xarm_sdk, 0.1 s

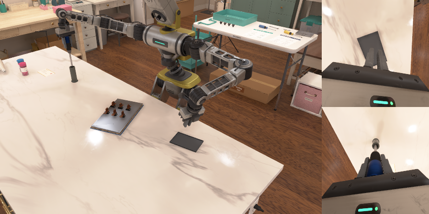R 351 -610 1027, 0 2 -100, 100 -5 0, 31. L 348 393 872, -12 -32 -94, -94 34 0, 11. Base. Camera 1246 1035 1683, -62 -56 -54, -67 74 0
right.set_servo_cartesian([351.4, -609.8, 1026.6, -179.9, -1.3, 87.2])
right.set_gripper_position(239)
left.set_servo_cartesian([347.6, 393.0, 872.3, 179.7, -20.2, -110.0])
left.set_gripper_position(85)
base.move(0.0, 0.0, 0.0)

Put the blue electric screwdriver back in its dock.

right.set_servo_cartesian([352.1, -610.9, 994.2, -180.1, -1.5, 87.2])
right.set_gripper_position(0)
left.set_servo_cartesian([347.4, 393.1, 872.4, 179.8, -20.1, -110.0])
base.move(0.0, -0.1, 0.0)
